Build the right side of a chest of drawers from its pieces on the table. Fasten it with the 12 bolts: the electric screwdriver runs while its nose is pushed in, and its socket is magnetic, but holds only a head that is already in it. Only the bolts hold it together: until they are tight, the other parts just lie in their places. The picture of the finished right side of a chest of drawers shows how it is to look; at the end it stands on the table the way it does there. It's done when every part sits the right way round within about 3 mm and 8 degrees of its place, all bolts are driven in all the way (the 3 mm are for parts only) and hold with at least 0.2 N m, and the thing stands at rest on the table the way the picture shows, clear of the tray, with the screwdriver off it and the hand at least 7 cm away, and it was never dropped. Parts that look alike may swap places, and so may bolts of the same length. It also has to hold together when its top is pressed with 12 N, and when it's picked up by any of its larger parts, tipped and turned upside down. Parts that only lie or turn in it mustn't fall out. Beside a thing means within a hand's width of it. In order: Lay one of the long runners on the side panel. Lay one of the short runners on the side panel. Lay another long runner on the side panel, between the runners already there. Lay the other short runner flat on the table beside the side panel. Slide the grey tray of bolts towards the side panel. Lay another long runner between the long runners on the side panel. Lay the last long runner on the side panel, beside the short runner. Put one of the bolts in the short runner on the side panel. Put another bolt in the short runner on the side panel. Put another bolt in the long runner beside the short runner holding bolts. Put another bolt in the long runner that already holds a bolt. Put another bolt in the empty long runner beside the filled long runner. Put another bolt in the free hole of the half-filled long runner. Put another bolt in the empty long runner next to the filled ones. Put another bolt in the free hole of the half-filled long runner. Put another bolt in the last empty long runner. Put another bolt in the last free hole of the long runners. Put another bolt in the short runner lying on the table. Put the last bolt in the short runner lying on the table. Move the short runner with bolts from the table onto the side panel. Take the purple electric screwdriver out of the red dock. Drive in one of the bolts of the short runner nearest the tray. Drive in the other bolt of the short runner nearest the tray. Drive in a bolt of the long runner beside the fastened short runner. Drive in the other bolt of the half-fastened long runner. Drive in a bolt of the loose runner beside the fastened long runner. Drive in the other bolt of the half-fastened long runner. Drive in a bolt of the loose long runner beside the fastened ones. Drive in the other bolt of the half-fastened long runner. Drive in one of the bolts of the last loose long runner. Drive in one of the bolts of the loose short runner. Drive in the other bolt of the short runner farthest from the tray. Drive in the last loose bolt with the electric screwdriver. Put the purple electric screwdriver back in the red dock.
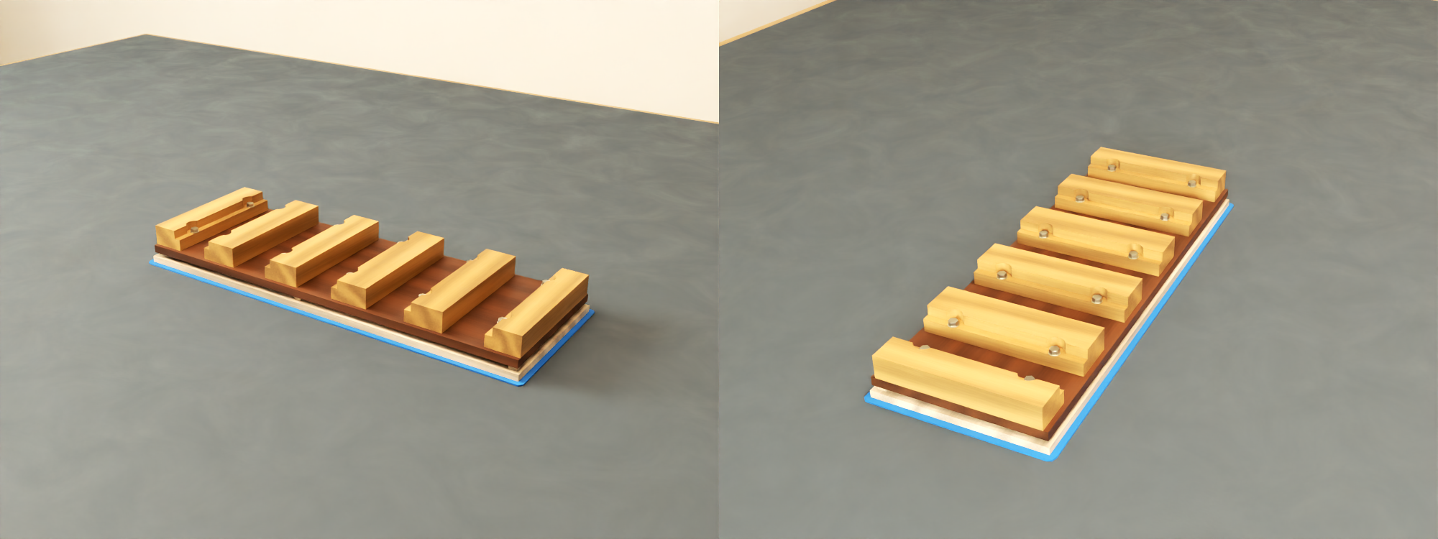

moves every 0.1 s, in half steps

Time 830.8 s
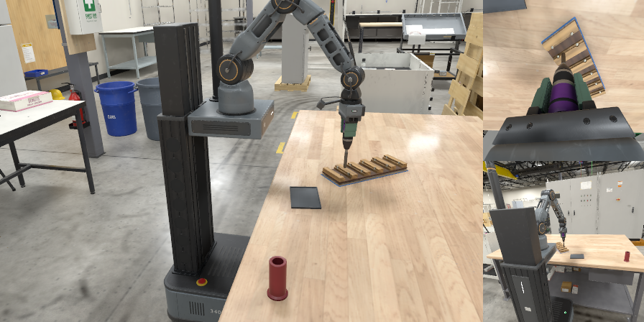C522 R593609573500600501498499600036e542496597

R512498493
hold
hold
R498498499
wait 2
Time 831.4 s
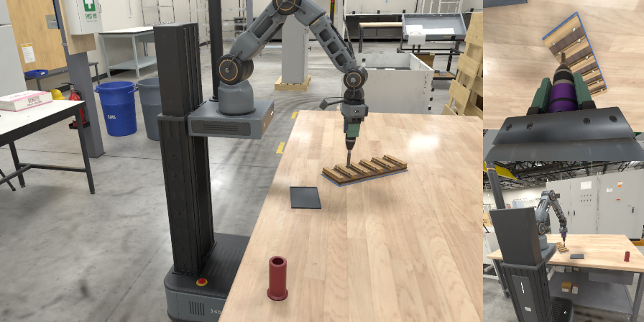C522 R595609572500600501498499600036e542497596

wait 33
R501500498
R499502496
R500504492
R499506489
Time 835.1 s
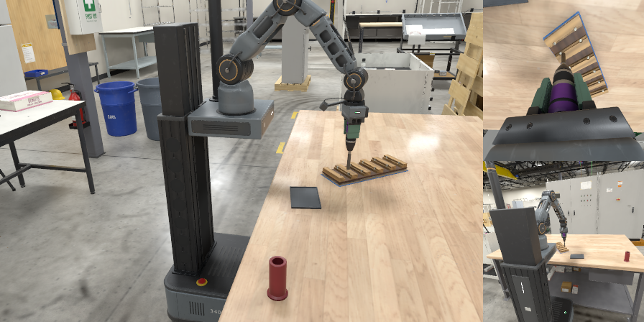C522 R595609570500600501498499600036e543498595

R499508489
R501510490498500499500
R502508494
R501504498
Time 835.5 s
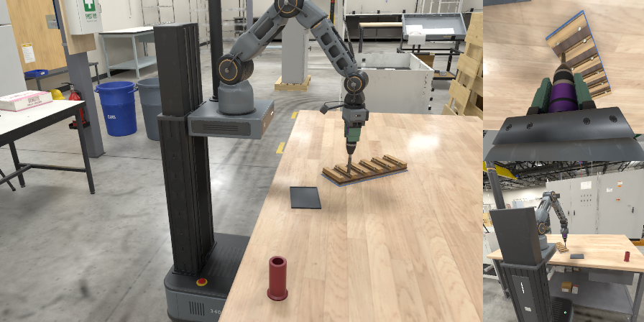C522 R595612569500600500498500600036e544499594

R498502499
R498502499
R500502500
hold
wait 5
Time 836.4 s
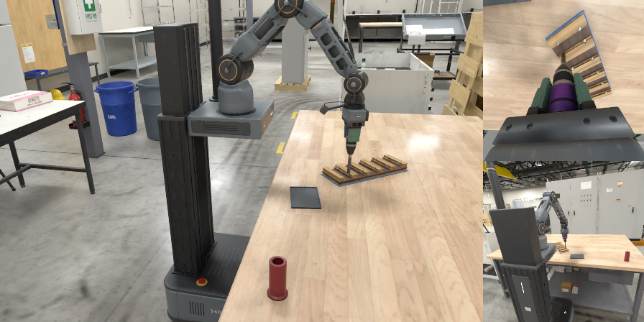C522 R595612569500600500498500600036e544499594

hold
hold
hold
hold
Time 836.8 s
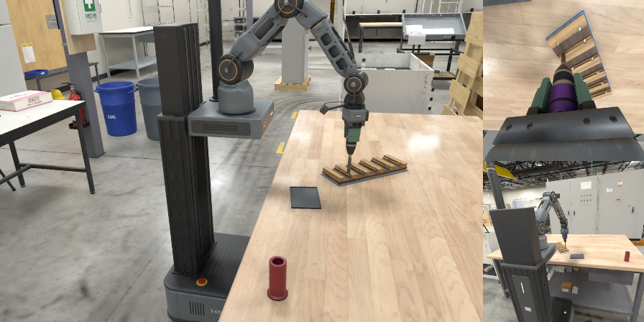C522 R595612569500600500498500600036e544499594

hold
hold
hold
hold
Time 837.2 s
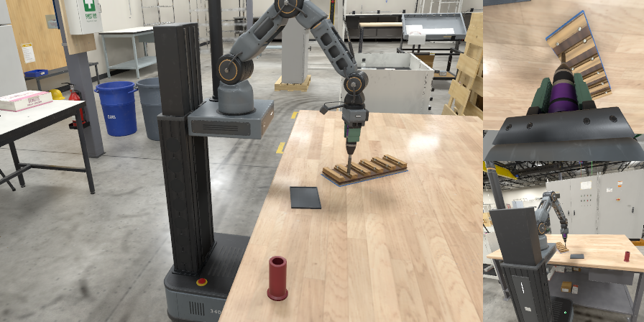C522 R595612569500600500498500600036e544499594

hold
hold
R500504500
R500506500
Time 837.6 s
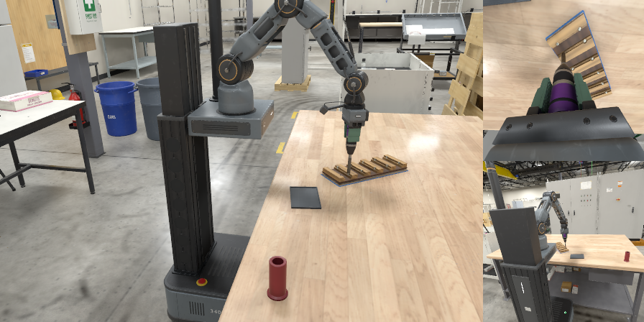C522 R595612569500600500498500600036e544499594

R500506500
R500506500
R500506500
R500508500
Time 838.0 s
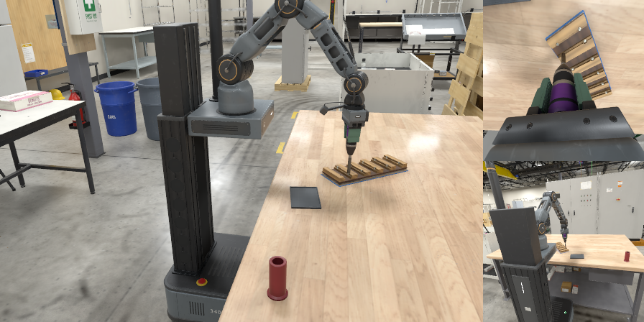C522 R595612569500600500498500600036e544500594

hold
hold
hold
R500506500
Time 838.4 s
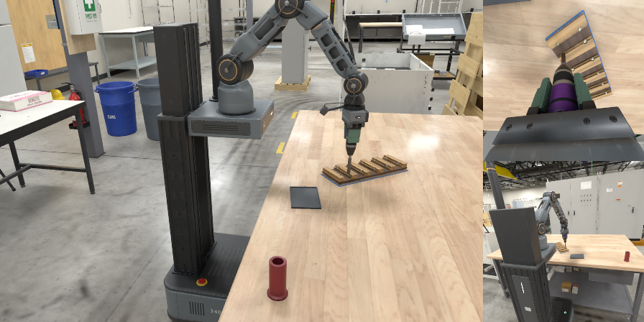C522 R595613569500600500498500600036e544500594

R500508500
hold
hold
hold
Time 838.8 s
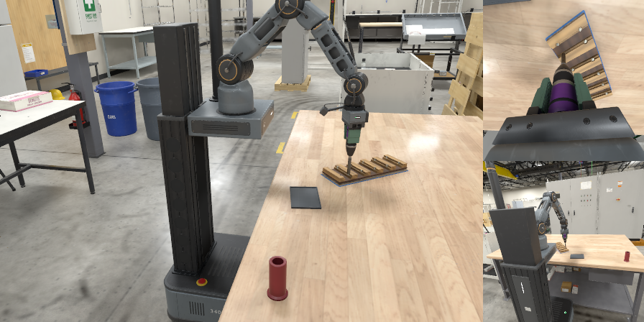C522 R595613569500600500498500600036e545500594

R500506500
R500508500
hold
hold
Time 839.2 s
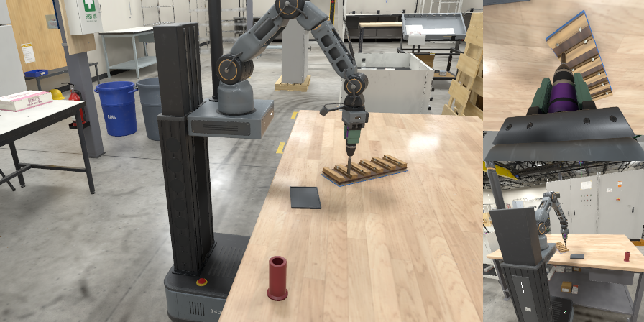C522 R595613568500600500498500600036e545500594

hold
hold
R500508500
hold
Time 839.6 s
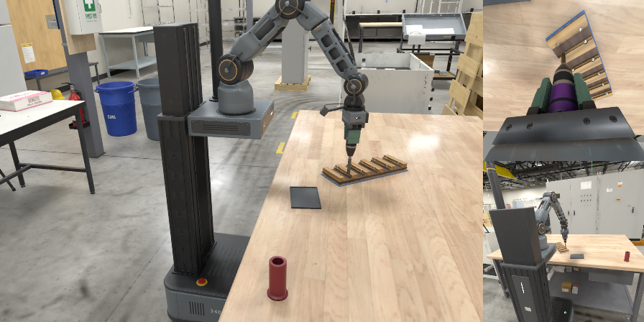C522 R595614568500600500498500600036e545500594

hold
hold
hold
R499508502
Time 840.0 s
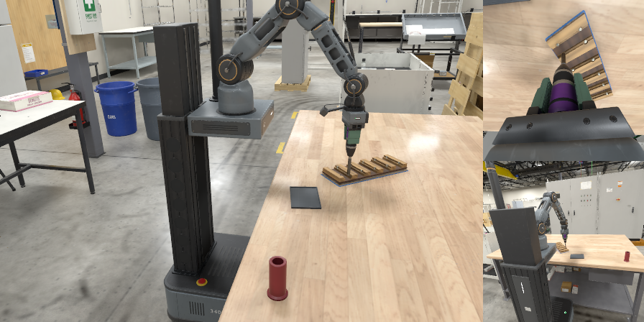C522 R595614568500600500498500600036e545500593

hold
hold
R500506500
hold
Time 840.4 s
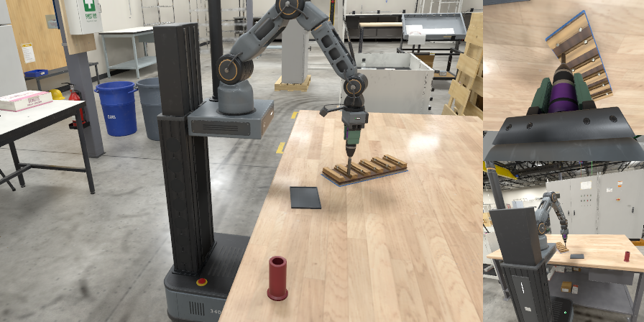C522 R595614569500600500498500600036e545500594

hold
R500508500
hold
hold
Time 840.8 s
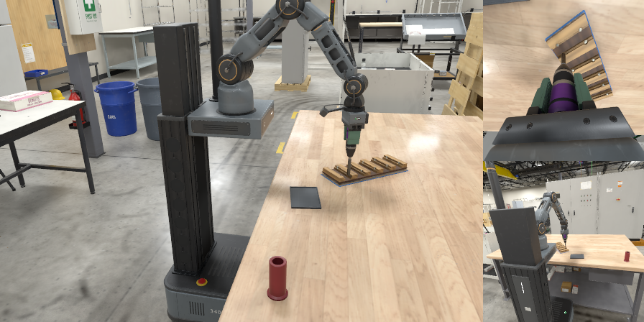C522 R595614568500600500498500600036e545501593

hold
hold
hold
R500508500
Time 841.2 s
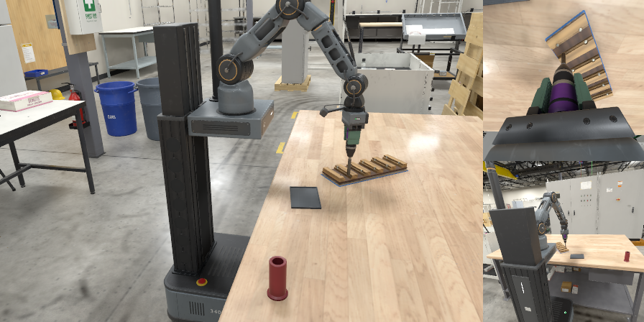C522 R595614568500600500498500600036e545501593

hold
hold
hold
hold
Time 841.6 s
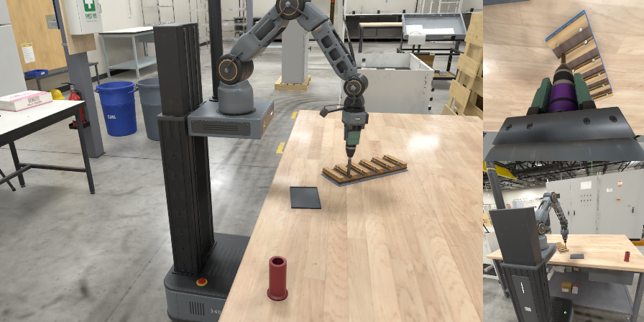C522 R595614568500600500498500600036e545501593

hold
R499508502
hold
hold
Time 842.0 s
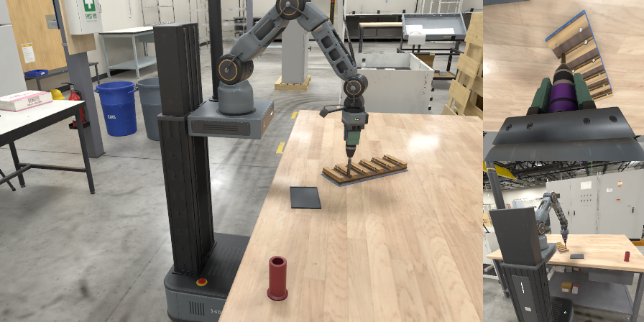C522 R595615569500600500498500600036e545501593

hold
R500508500
hold
hold
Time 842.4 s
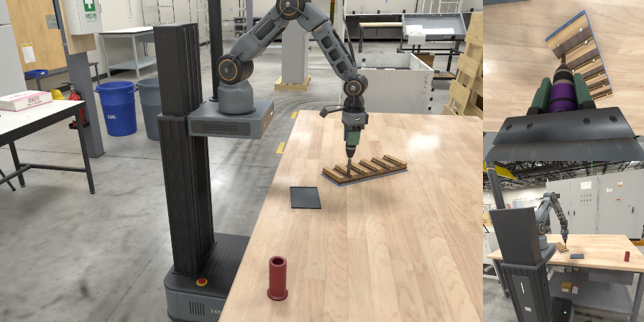C522 R595615569500600500498500600036e545501593

hold
hold
hold
hold
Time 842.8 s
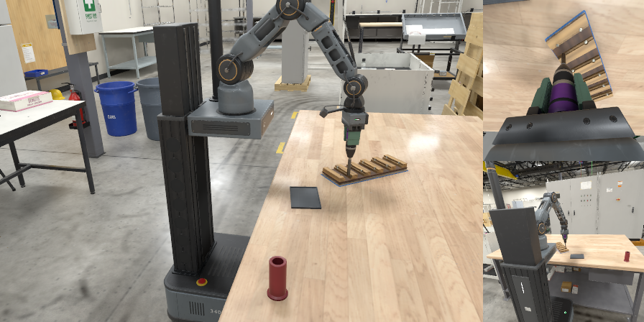C522 R595615568500600500498500600036e545501593

hold
hold
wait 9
R499496502
R499472502
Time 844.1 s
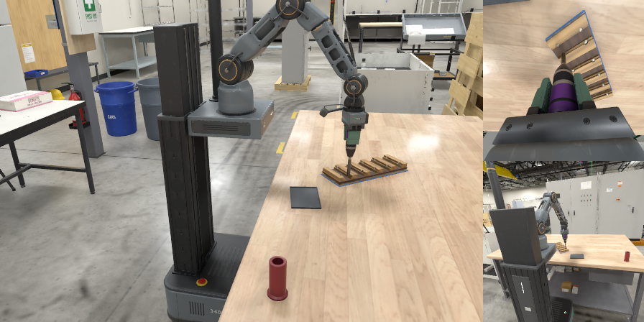C522 R595614569500600500498500600036e545501593

R499460502
R499464502
R499482502
R498494508
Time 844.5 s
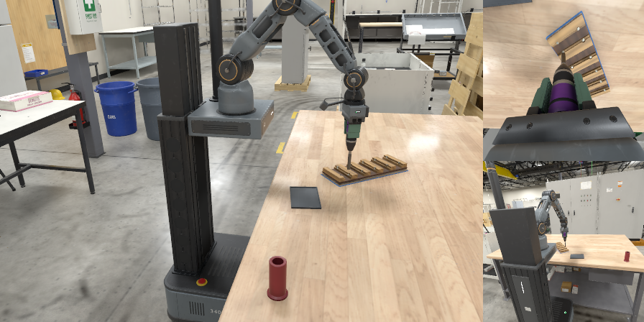C522 R595608569500600500498500600036e542497595

R490498518
R482500532
R479500542
R478500544
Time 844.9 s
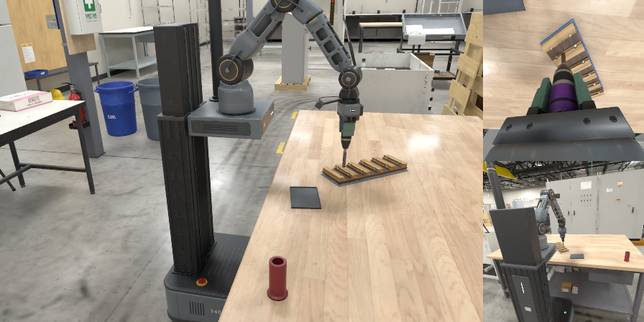C522 R592609576500600500498500600036e541495598

R482500538
R485502527
R491500516
hold
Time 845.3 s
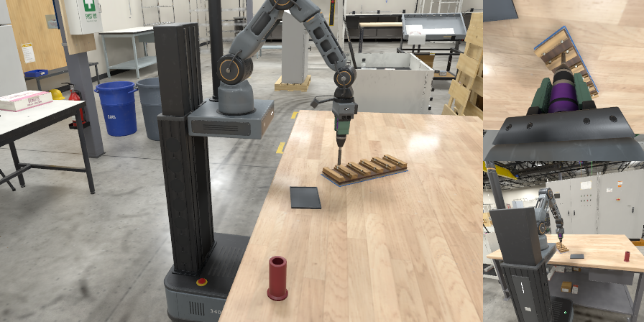C522 R589609581500600500498500600036e539493601

R498498501
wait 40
R501498502
R500500506
R500502508
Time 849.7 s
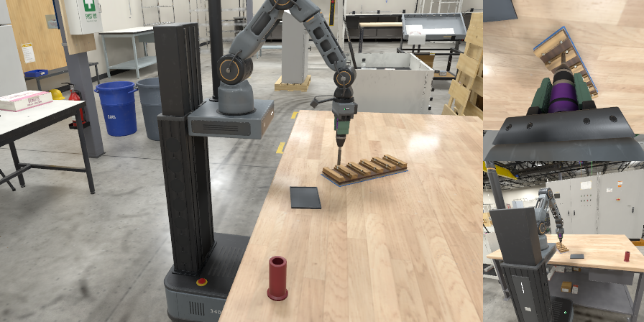C522 R589609582500600500498500600036e539493601

R499506510
R499506510
R499508510
R500506506
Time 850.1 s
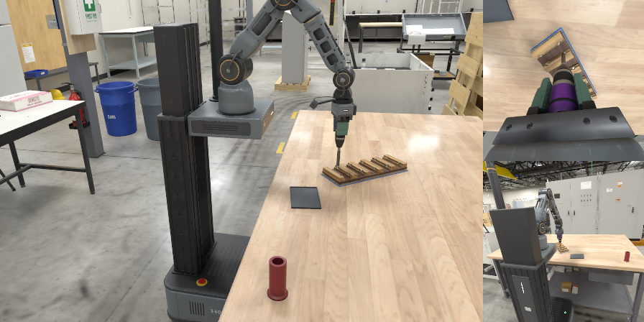C522 R589611584500600500498500600036e540494602

R501504502
R502502501
R500502500
hold
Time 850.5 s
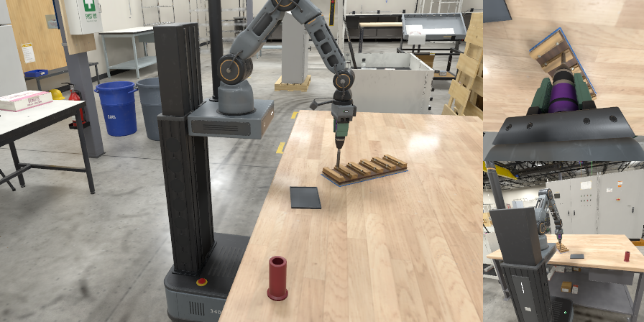C522 R589612584500600500498500600036e541494602

R500502500
hold
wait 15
R500504500
R500506500
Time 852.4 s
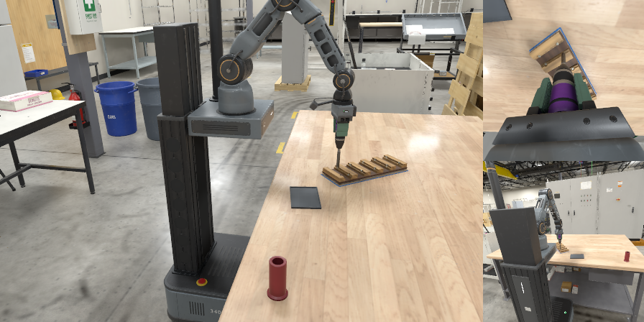C522 R589612584500600500498500600036e541494602

R500506500
R500506500
hold
R500506500
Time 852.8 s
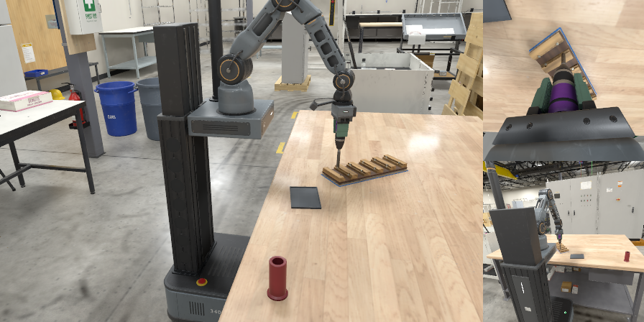C522 R589612584501600500498500600036e541495601

R500506500
hold
R499508502
hold
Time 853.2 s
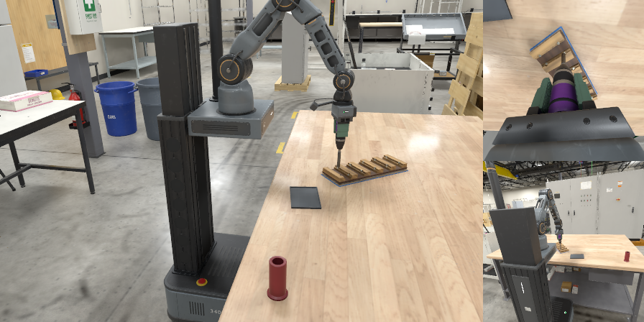C522 R589613584501600499498501600036e542495601

hold
hold
hold
R497508503
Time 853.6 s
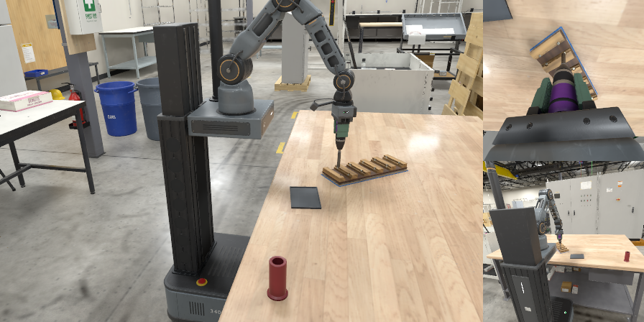C522 R589613584501600499498501600036e542495601

hold
hold
hold
hold
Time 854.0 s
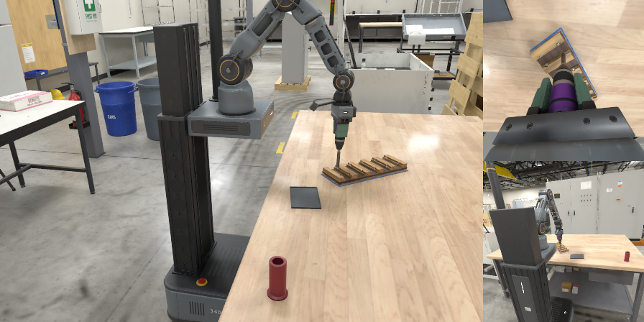C522 R589613584500600499498501600036e542495601

hold
hold
hold
R503508505
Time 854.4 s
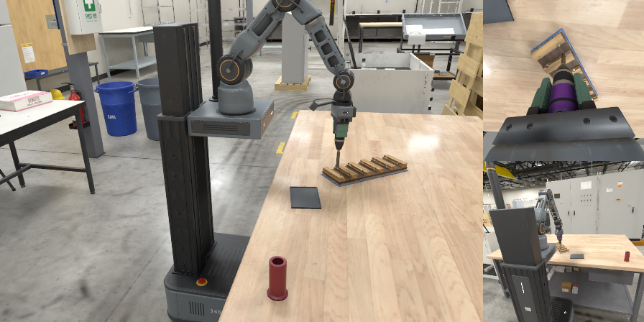C522 R589613584500600499498501600036e542495601

hold
hold
hold
hold
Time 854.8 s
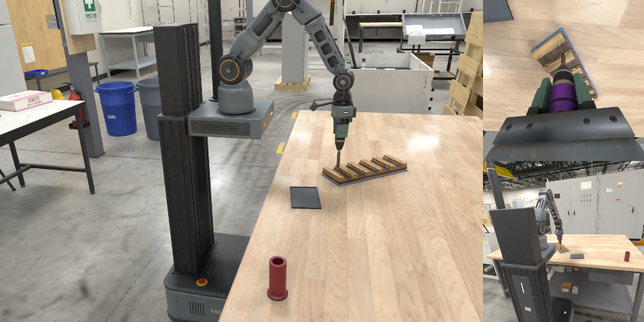C522 R588613583499600498498502600036e542495601

hold
hold
hold
hold
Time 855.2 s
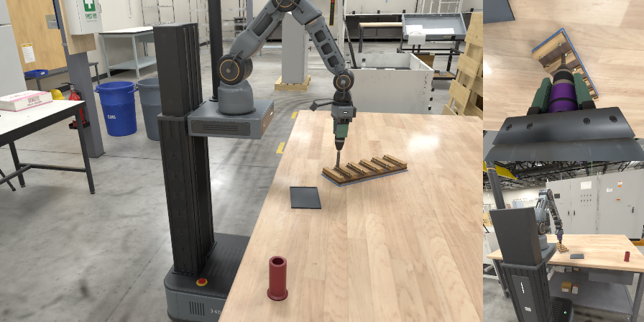C522 R588613583498600498498502600036e542495602

hold
hold
hold
R509504499
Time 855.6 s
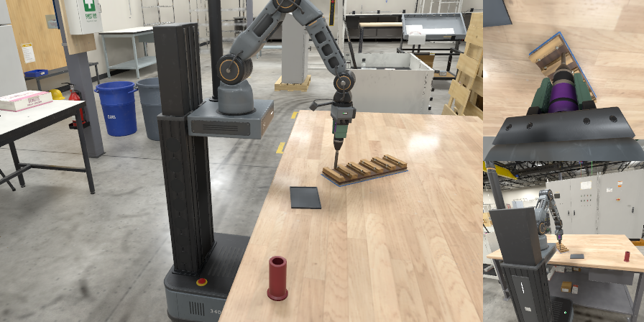C522 R588613584497600501498499600036e542495601

R509506499
hold
hold
hold
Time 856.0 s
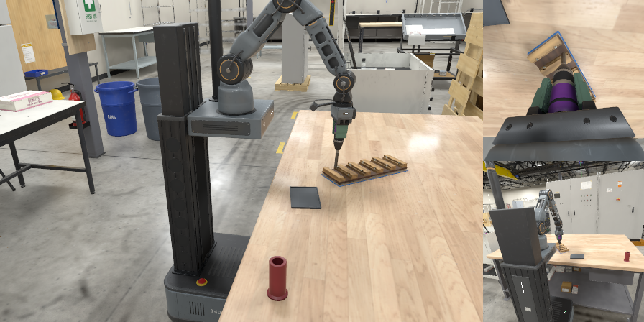C522 R588614585498600502498498600036e543496601

R506504494
hold
R506506494495500494500
hold
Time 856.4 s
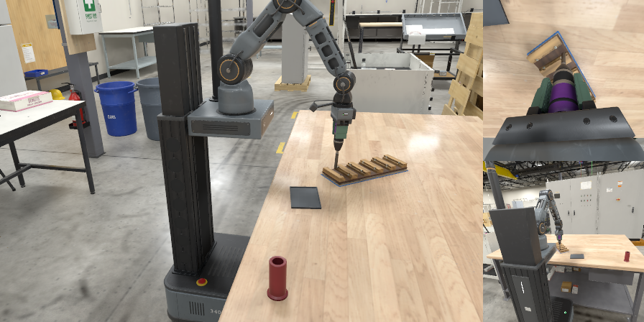C522 R588614585498600503498497600036e543496601

hold
R506504495
R506506495
hold
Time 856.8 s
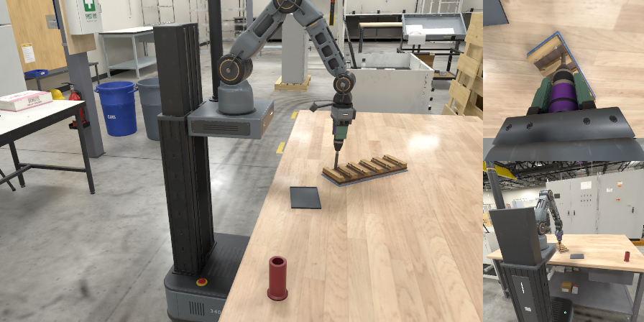C522 R588615585498600502498497600036e543496601

hold
R506506494
R506506494495500494490
R506506494495500494490
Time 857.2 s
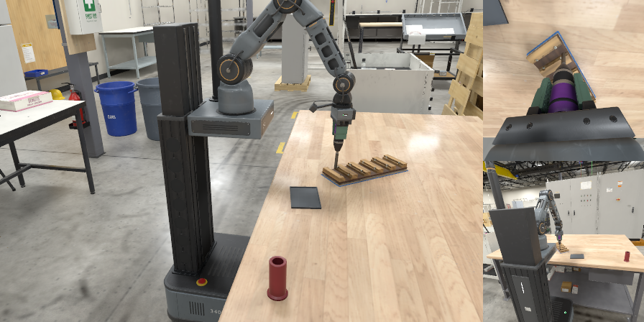C522 R588615585498600502498498600036e543496601

R506506494495500496490
R506506495495500496490
hold
R504506495495500496490
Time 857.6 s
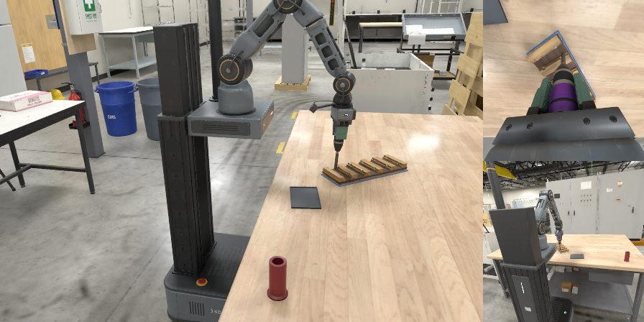C522 R589615585499600502498498600036e543496601

R504504493495500496490
R504504495495500496490
R506506495495500496490
R506506495
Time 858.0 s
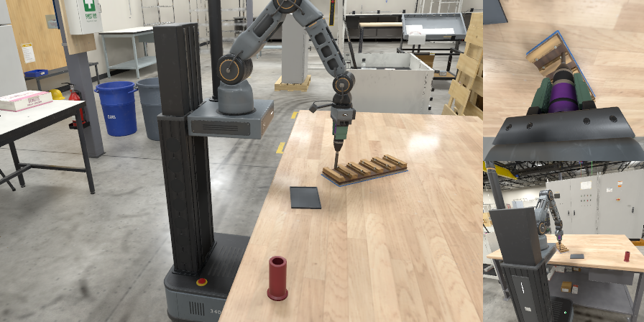C522 R588615585499600503497497600036e543496601

hold
hold
hold
hold
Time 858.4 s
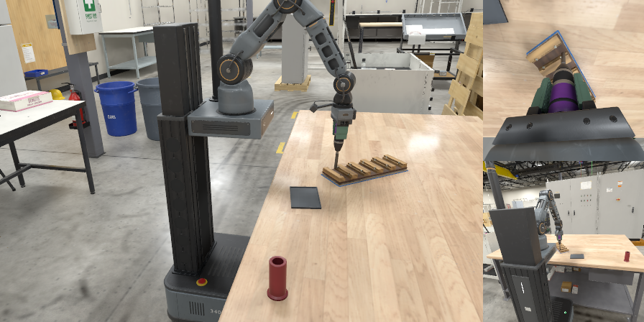C522 R589615585498600502497497600036e543496601

hold
hold
R504506495
R504508495
